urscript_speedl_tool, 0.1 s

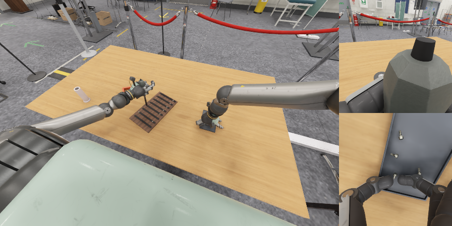R 222 636 350, 0 99 13, 100 0 3, 6, tips 0 -13 129, 23 102 130, 0 11 130, -23 102 130. L -112 476 570, 70 2 72, 72 0 -70, 0, tips 0 4 140, 23 33 49, 0 18 74, -23 33 49. Base. Head 20 55. Camera 640, 0 82 57, 100 0 0

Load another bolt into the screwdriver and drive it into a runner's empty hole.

speedl(in_tool([0.000, 0.000, 0.000, 0.00, 0.00, 0.00]), a=5) # right
rq_move(243) # right
set_thumb([0.000, 0.000, 0.000]) # right
set_index([0.000, 0.000, 0.000]) # right
set_middle([0.000, 0.000, 0.000]) # right
set_ring([0.000, 0.000, 0.000]) # right
speedl(in_tool([-0.020, -0.001, 0.003, 0.00, 0.00, 0.00]), a=5) # left
rq_move(255) # left
set_thumb([0.000, 0.000, 0.000]) # left
set_index([0.000, 0.000, 0.000]) # left
set_middle([0.000, 0.000, 0.000]) # left
set_ring([0.000, 0.000, 0.000]) # left
set_base([0.000, 0.000, 0.00])
set_head([0.00, 0.00])
